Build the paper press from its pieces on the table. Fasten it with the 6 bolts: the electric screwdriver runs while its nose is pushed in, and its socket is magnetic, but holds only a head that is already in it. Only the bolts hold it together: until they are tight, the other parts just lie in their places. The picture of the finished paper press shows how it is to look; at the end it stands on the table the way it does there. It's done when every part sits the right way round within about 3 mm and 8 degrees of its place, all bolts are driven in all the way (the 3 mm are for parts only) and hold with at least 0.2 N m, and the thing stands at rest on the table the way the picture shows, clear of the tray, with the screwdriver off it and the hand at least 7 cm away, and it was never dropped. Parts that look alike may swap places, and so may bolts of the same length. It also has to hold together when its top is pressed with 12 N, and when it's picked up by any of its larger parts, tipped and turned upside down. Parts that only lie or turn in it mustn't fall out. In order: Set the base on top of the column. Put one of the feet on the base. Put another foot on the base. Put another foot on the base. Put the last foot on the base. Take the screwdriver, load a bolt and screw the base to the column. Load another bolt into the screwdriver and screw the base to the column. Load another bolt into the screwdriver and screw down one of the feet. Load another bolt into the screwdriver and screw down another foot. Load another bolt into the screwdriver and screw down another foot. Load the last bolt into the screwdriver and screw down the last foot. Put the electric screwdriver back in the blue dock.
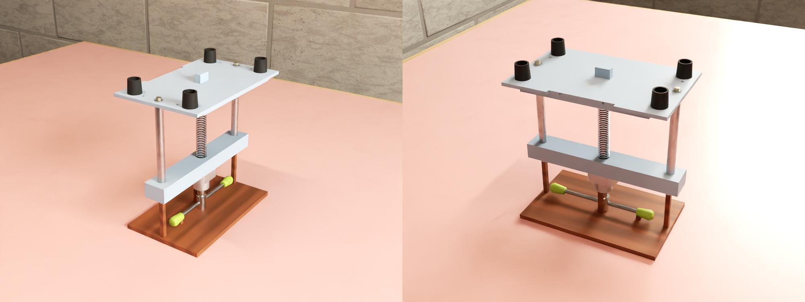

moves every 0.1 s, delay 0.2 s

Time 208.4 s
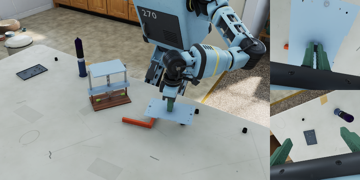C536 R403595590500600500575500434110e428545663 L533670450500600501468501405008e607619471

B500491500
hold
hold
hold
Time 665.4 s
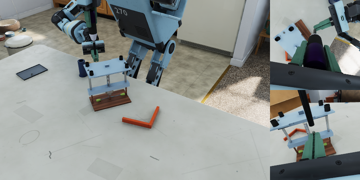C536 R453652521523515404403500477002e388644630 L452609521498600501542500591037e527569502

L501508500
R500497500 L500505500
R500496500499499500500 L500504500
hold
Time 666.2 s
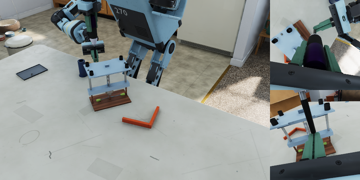C536 R453653521524516404403500476001e387643630 L453613521498600501542499591036e527570501

L500500500
hold
hold
hold
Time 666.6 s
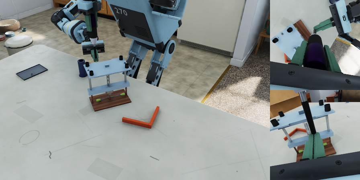C536 R453652521524515404403500476001e387643630 L453613521498600501542500591037e527570501

hold
hold
hold
hold
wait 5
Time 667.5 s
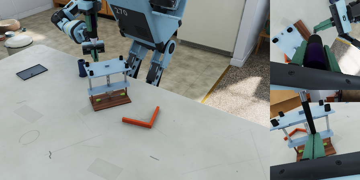C536 R453652521524515404403500476001e387643630 L453613521498600501542499591037e527570501

hold
hold
hold
hold
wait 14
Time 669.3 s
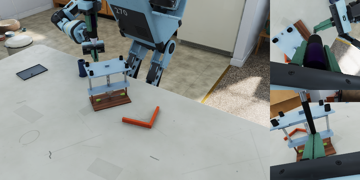C536 R453652521524515404403500476001e387643630 L453613521498600501542499591037e527570501

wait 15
R500500500500500500514
hold
hold
hold
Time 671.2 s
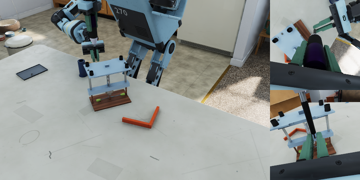C536 R453652521524515404403500476015e387643630 L453613521499600501542499591037e527570501

hold
R500501501 L500498500
R500501502500501500500 L500496500
R497499506501503500500 L501491499e502493502
R494496509502506501500 L503485498
R488492510505512501500 L511480493
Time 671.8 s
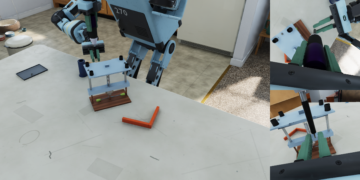C536 R453653522523516404403500477015e387644631 L453613521499600501542499591037e528569501

R482490510509520500505 L521478486500501500500
R475492510511525500500 L530479480500503500500
R470496510513528499500e507498481 L535484475500503500500e534500497
R466499510513529498500 L538487473500502500500
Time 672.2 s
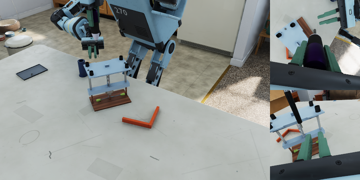C536 R446649526501525403400501499020e388642629 L459604517498600501543500590037e535567500

R465501511512529497500 L541488473500502500500
R464503511512530496500 L541491472500503500500
R466505510512530494500 L540495471500503500500e536507501
R466507510511530493500 L534500475500502499500
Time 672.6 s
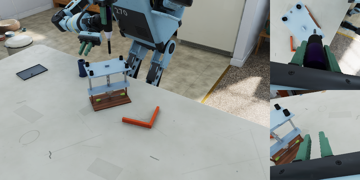C536 R431649531464543417409500540020e392642621 L476599505498600501547500588037e552570499

R466507510510530492504 L528504480499502499500
R470506509508526492500 L516504488
R476506507506521493497e502491490 L506502495
R479506507504519493500e485464487 L501500499500500500500
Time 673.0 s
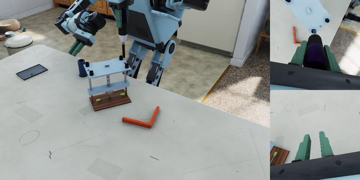C536 R417652535439559447434500575024e398644615 L490600495499600501550500587037e563574500

R476506508504521492500e477447486
R470508511505526490503e481451490 L500500499
R468509511504528488500e489467495
R468509511503529487500e493482499
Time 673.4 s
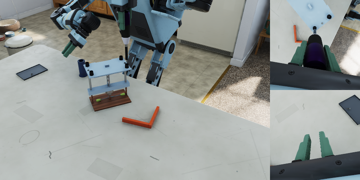C536 R406655539434569472461500592021e390626610 L491601494499600501550500586037e563574500

R468510511502529487500e493487502
R469511511500528487500e492484503
R470511510498528487500e490481506
R469511511497529487505e490481507
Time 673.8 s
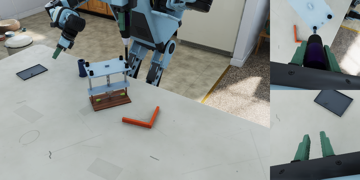C536 R392659543442582502504500600024e387618610 L491601494499600501550500586037e563574500

R468512511496528488500e490483508
R469512509495528489497e491490509
R470513509493529489500
R470514510492528490500
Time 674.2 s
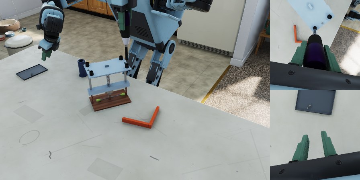C536 R379664548463591519546500589028e383612614 L491601494499600501550500586037e563574500

R470516511491528491500
R472517510490528492500
R473518509489528493500
R475520508489528494500
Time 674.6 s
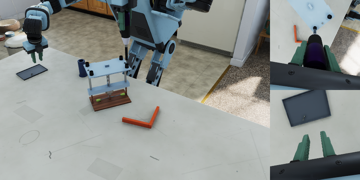C536 R366671552486597518579500561026e380616620 L490601494499600501550500586037e563574500

R479520507490526496500
R484518506491522497500
R490512504493515499500
R495506502496507500500
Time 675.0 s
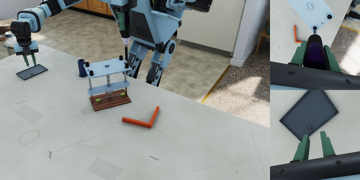C536 R356679556499600505597500525026e378622628 L490601494499600501550500586037e563574500

R499502500498503500500
hold
R500501500
R500501500500500500500
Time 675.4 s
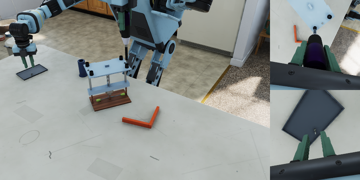C536 R354682556500600500599500514026e377623630 L491601494499600501550500586037e563574500

hold
hold
hold
hold
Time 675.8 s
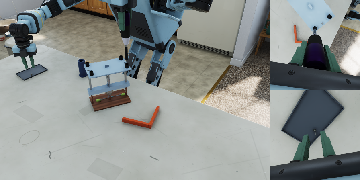C536 R354682556500600500599500513026e377623630 L491601494499600501550500586037e563574500

hold
hold
hold
hold
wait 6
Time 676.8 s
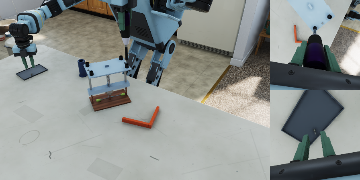C536 R354682556500600500599500514026e377623630 L491601494499600501550500586037e563574500

hold
hold
hold
hold
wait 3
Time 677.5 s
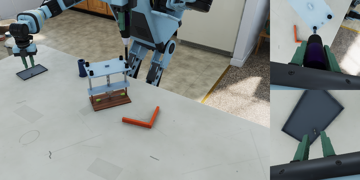C536 R354682556500600500599500514026e377623630 L491601494499600501550500586037e563574500

hold
hold
hold
hold
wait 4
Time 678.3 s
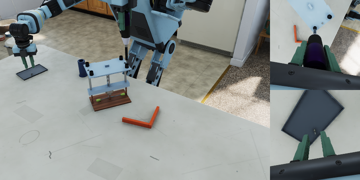C536 R354682556500600500599500514026e377623630 L491601494499600501550500586037e563574500

hold
hold
hold
hold
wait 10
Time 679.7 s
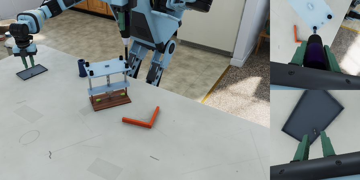C536 R354682556500600500599500514026e377623630 L491601494499600501550500586037e563574500

hold
hold
hold
hold
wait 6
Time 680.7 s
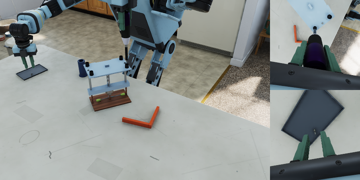C536 R354682556500600500599500514026e377623630 L491601494499600501550500586037e563574500

hold
hold
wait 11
L500499500
L500502500
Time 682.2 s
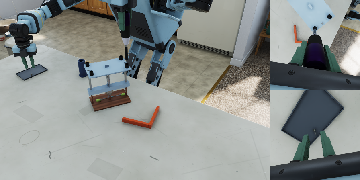C536 R354682556500600500599500514026e377623630 L491601494499600501550500586037e563574500

L500504501
L501504501
L501504500
L500504500
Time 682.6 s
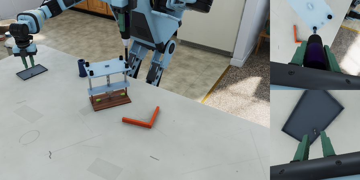C536 R354682556500600500599500514026e377623630 L491603494499600501550500586037e564575499

L500504500
L500505500
L500505501
L500504501
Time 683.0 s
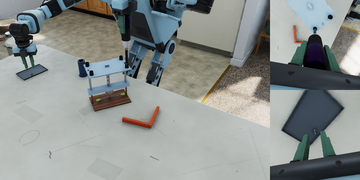C536 R354682556500600500599500514026e377623630 L491605494499600501550500586037e564576499

L500503500
L500503500
L500504500
L500504500
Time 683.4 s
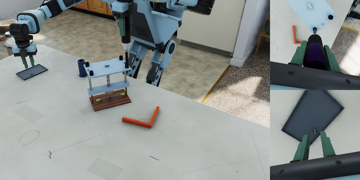C536 R354682556500600500599500514026e377623630 L491607494499600501550500587037e564577499

L500505500
R500500500
hold
hold
